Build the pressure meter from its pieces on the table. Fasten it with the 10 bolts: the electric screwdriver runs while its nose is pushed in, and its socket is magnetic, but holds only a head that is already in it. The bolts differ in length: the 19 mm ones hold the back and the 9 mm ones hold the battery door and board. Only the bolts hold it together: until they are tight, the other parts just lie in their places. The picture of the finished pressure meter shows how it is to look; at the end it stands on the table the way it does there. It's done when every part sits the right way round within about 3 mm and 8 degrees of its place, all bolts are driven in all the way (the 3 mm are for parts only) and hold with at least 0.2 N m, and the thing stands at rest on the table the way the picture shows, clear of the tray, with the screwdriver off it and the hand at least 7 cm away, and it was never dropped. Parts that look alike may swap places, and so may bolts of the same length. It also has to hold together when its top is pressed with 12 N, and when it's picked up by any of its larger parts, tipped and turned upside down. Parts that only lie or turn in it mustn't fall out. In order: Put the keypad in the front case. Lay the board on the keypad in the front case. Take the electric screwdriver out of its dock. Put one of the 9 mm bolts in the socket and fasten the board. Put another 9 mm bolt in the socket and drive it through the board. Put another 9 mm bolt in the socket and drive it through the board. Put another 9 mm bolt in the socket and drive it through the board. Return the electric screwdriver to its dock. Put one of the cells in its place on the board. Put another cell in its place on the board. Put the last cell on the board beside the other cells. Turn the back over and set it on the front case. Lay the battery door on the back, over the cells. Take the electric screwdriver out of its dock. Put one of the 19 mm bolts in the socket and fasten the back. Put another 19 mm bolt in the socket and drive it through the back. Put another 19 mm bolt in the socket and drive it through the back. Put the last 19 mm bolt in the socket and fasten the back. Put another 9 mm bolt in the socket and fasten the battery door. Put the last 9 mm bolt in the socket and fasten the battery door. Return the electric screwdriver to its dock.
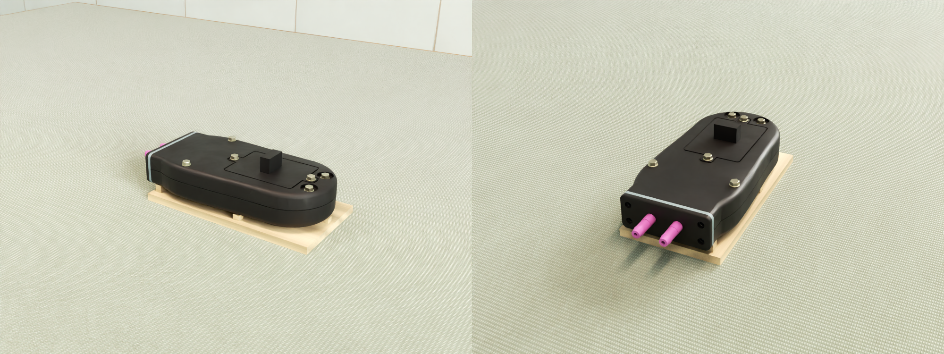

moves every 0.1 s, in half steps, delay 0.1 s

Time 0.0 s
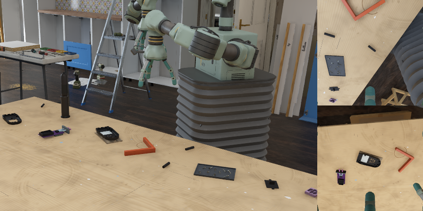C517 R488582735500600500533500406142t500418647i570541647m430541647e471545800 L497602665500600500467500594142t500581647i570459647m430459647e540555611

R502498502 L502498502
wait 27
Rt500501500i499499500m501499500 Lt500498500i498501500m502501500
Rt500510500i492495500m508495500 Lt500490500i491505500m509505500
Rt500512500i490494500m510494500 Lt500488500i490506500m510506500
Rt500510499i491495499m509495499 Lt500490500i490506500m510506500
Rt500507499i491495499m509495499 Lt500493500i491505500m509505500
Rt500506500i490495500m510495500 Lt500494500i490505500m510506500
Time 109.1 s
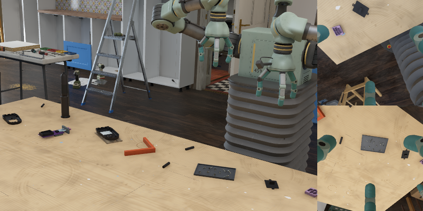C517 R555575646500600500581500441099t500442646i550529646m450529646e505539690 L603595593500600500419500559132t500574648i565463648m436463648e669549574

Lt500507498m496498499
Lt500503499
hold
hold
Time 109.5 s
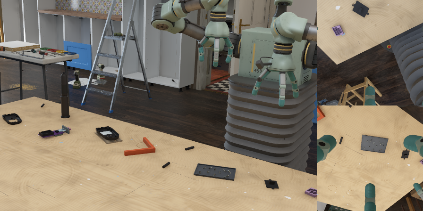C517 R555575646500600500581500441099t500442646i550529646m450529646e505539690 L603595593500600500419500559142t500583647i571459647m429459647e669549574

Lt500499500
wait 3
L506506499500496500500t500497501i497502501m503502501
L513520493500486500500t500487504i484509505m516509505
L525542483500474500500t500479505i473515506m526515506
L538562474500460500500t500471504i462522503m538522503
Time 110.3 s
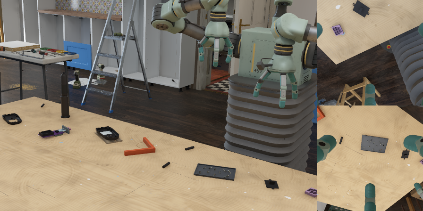C517 R555575646500600500581500441099t500442646i550529646m450529646e505539690 L605599592500600500415500552106t500565651i551470652m448470652e671551574

L548580464500450500500t500483501i477514501m524514501
L557596458500440500500t500484498i479512496m521512496
L560604454500434500500t500493497i493504496m507504496
L566610452500430500500t500475490i479512486m521512486
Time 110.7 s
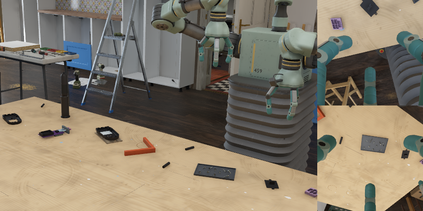C517 R555575646500600500581500441099t500442646i550529646m450529646e505539690 L613614585500600500403500524054t500544649i527485649m473485649e680561573

L568612452498430500500t500481492i487507490m513507490
L570612454498430500500t500505499i516491500m484491500
L568612454498430500500t500508496i517491498m483490498
L566610452500430500500t500504496i504498490m496498490
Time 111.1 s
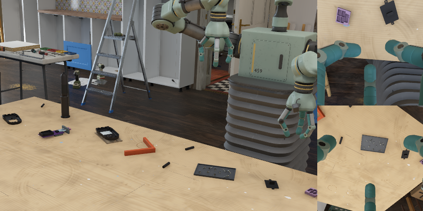C517 R555575646500600500581500441099t500442646i550529646m450529646e505539690 L622629579499600500400499491055t500538645i530483644m471483644e692573574

L564610451500430500500t500499495i503498495m497498495
L564610451500430498500t500497495i500500495m500500495
L563606455498434498500t500498496
L557596460498438498500t500498496
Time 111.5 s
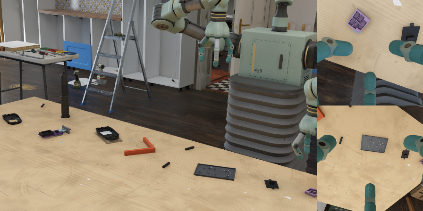C517 R555575646500600500581500441099t500442646i550529646m450529646e505539690 L632646571500600500410500456051t500534637i529483635m471483635e702582578

L547580468498448500500t500498497i501500500m499500500
L536560475498460500500t500498501i495503498m505503498
L523540483498472500500t500493499i489506494m511506494
Lt500491498i487507493m513507493
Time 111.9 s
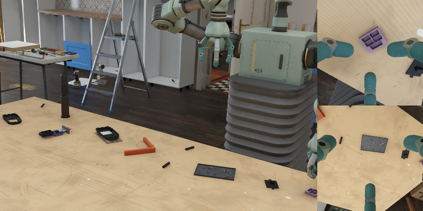C517 R555575646500600500581500441099t500442646i550529646m450529646e505539690 L638658566500600500424500435042t500531636i524486632m476486632e706588580

Lt500502498i504497501m496497501
L502500502500498500500i509495504m491495504
hold
hold
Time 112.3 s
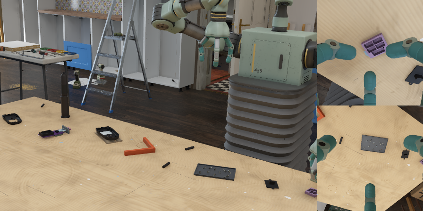C517 R555575646500600500581500441099t500442646i550529646m450529646e505539690 L639659565500600500426500433048t500533634i528484633m472484633e707588581

hold
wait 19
L497506505
L490520512500502500500
L485538517
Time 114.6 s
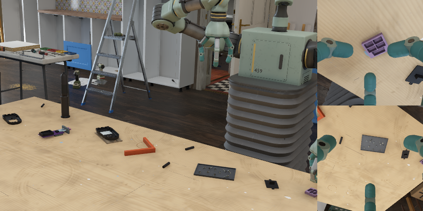C517 R555575646500600500581500441099t500442646i550529646m450529646e505539690 L638660566500600500426500433049t500533634i528484634m472484634e706589581

L482550522500504500500
L483552520
L487548515
L493540507498502500500
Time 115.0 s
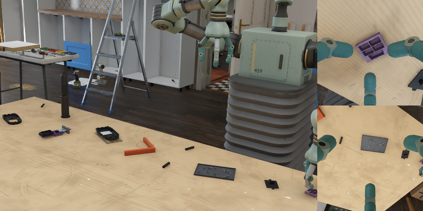C517 R555575646500600500581500441099t500442646i550529646m450529646e505539690 L636669568500600500425500434049t500533634i528484634m472484634e704593580

L497534505
L498526502t500494499i496502499m504502499
L500516502
Lt500496499
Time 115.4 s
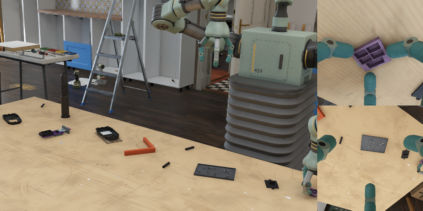C517 R555575646500600500581500441099t500442646i550529646m450529646e505539690 L636673568500600500424500435043t500529633i526485633m474485633e703596581

Lt500504501i495503500m505503500
Lt500504501i499500500
Lt500495499i497501499m503502499
L500500502t500490497i494502497m505502497
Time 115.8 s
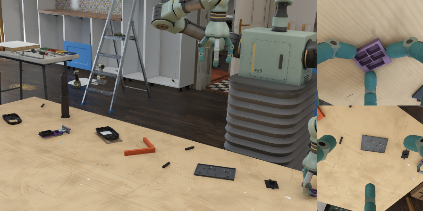C517 R555575646500600500581500441099t500442646i550529646m450529646e505539690 L636673568500600499424499435041t500529633i525486633m475486633e703596581

Lt500490497i493504496m507503496
Lt500493498i492504496
Li492505496m508504496
hold
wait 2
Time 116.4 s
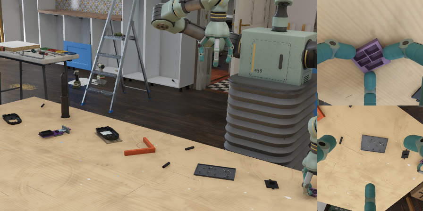C517 R555575646500600500581500441099t500442646i550529646m450529646e505539690 L635673568500600499424499435040t500527633i525485633m475486633e703596581

hold
hold
Li492504496
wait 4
L501492504
L501480504
L500458502
L500436500m508503496
L500420500
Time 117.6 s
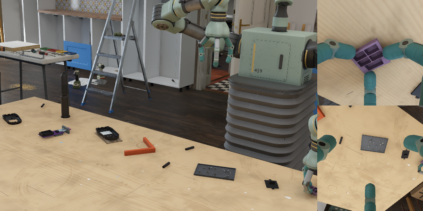C517 R555575646500600500581500441099t500442646i550529646m450529646e505539690 L636667568500600499424499435040t500527633i525485633m475485633e703594581

L500416502
L501422504t500495497
L500436502i491503496
L500456502
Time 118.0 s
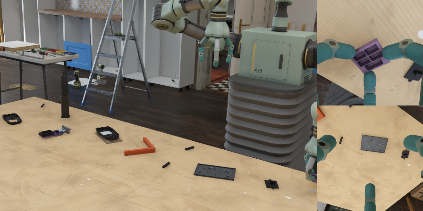C517 R555575646500600500581500441099t500442646i550529646m450529646e505539690 L636656568500600499424499435040t500526633i525485633m475485633e705588580

L500474502
L500486502
hold
hold
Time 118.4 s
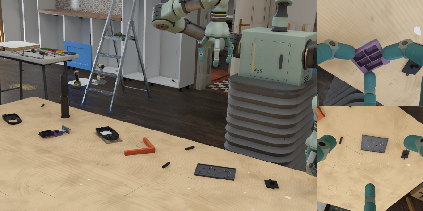C517 R555575646500600500581500441099t500442646i550529646m450529646e505539690 L636654568500600499424499435040t500526633i525484633m475485633e705587580

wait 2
Lm508503496
hold
B500497500
B500491500
B500482500
Lm509503496 B500474499
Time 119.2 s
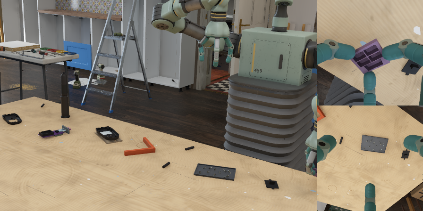C517 R554575647500600500581500441099t500442646i550529646m450529646e502539692 L634655569499600500424499435040t500526633i525484633m475485633e702587581

B499466499
B499458499
Lt500496498i491503495m508503496 B499451499
B500445499
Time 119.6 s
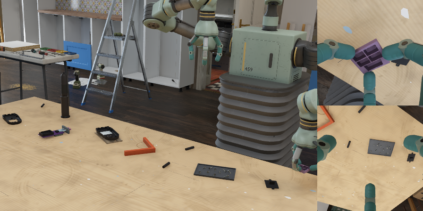C517 R542575656500600500581500441099t500442646i550529646m450529646e490539702 L622654578500600499424499435040t500526633i525484633m475485633e689587591

B500439499
B500434499
B499430498
B499427498
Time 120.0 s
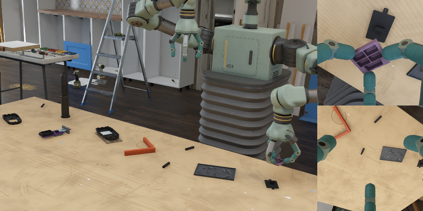C517 R522575671500600500581500441099t500442646i550529646m450529646e469539717 L602654592500600500424499435040t500526633i525484633m475485633e668587606

B499424498
B499422499
B499422499
B499422499
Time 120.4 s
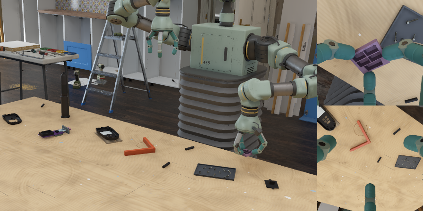C517 R497575690500600500580500441099t500442646i550529646m450529646e445539736 L577654611500600499424499436040t500526633i525484633m475485633e643587624

B499424498
B499426498
Lm509502496 B499430498
B499433499
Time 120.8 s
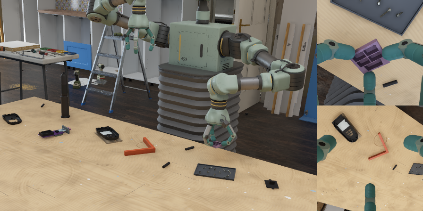C517 R470575710500600500580500440099t500442646i550529646m450529646e421539755 L549654631500600499423500436040t500526633i525484633m475485633e619587642

B499438499
B500444499
Lt500497499 B500451499
B500458499
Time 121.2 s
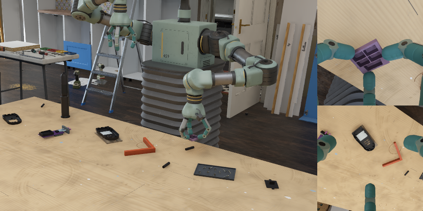C517 R453575724500600500580500440099t500442646i550529646m450529646e403539769 L532654644500600499423499436040t500526633i525484633m475484633e600587655

B499465499
B500473499
B500481500
B500490500
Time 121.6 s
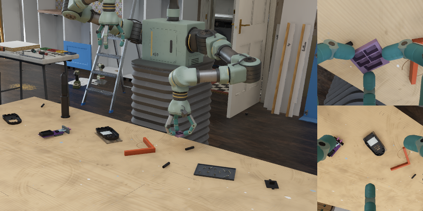C517 R442575732500600500580500440099t500442646i550529646m450529646e393539776 L521654652500600499423499436040t500526633i525484633m475484633e591587662

hold
hold
hold
hold
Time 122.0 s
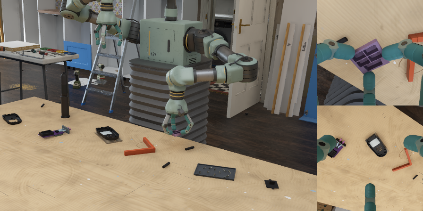C517 R442575732500600500580500440099t500442646i550529646m450529646e393539777 L521654653500600499423499436040t500526633i525484633m475484633e590587663

hold
hold
hold
hold
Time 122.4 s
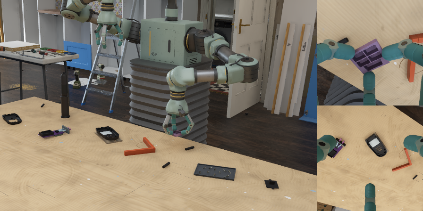C517 R442575732500600500580500440099t500442646i550529646m450529646e393539777 L521654653500600499423499436040t500526633i525484633m475484633e590587663

hold
hold
hold
hold
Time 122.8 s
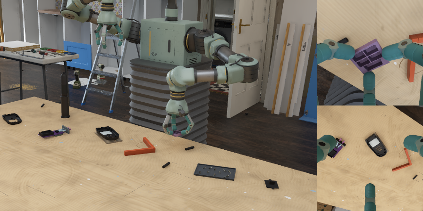C517 R442575732500600500580500440099t500442646i550529646m450529646e393539777 L521654653500600499423499436040t500526633i525484633m475484633e590587663

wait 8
L495498505500506500500
L487498509500516500500
L474500513500534498500
L461500518500550498500
L450500524499566496500
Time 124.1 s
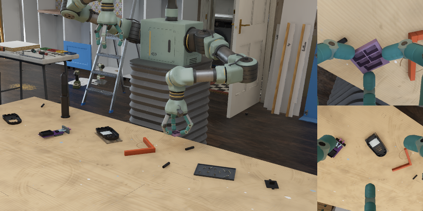C517 R442575732500600500580500440099t500442646i550529646m450529646e393539777 L519655654500600500417500444040t500526633i525484633m475484633e587587662

L440498528501576496500
L437500531501584496500
L435498531501588496500
L435500531502590498500
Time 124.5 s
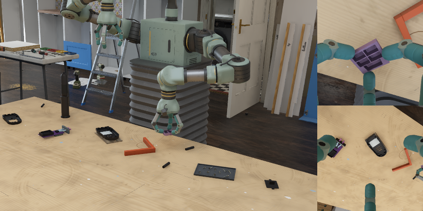C517 R442575732500600500580500440099t500442646i550529646m450529646e393539777 L510655657502600500402502480040t500526633i525484633m475484633e577586659

L433500532502590498500
L433500532504590497500
L431500532503588495500
L431500532503588495500
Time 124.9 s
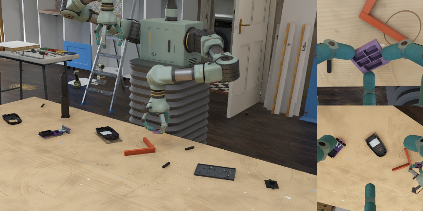C517 R442575732500600500580500440099t500442646i550529646m450529646e393539777 L500656662504600499404504528040t500526633i525484633m475484633e565584657

L431502532503590495500
L433502533506590497500
L433502533506590497500
L433500533506588497500
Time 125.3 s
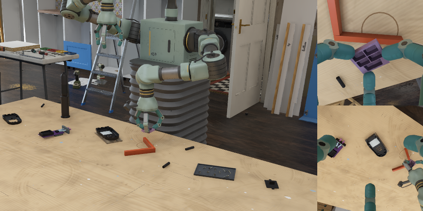C517 R442575732500600500580500440099t500442646i550529646m450529646e393539777 L489656666506600499427505568040t500526633i525484633m475484633e552582656

L431500532506588497500
L431500532507590496500
L431500532507590496500
L433500532507590496500
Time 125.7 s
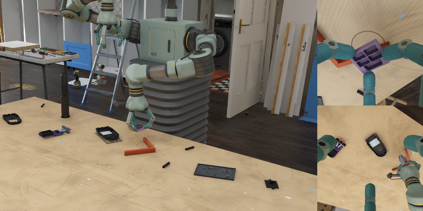C517 R442575732500600500580500440099t500442646i550529646m450529646e393539777 L479657671508600499466503594040t500526633i525484633m475484633e539579657

L435500531507590496500i491503496
L437500531507588496500
L435500533509588496500
L433500532509588496500
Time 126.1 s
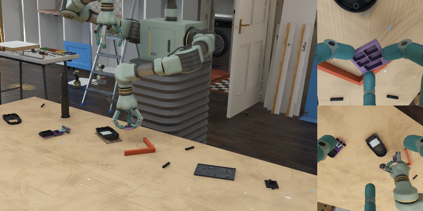C517 R442575732500600500580500440099t500442646i550529646m450529646e393539777 L467657676510600499519499598040t500526633i525484633m475484633e527577661

L433500532509590496500
L432500530509590496500e418498539
L434500529509590496500
L436502529511586496500
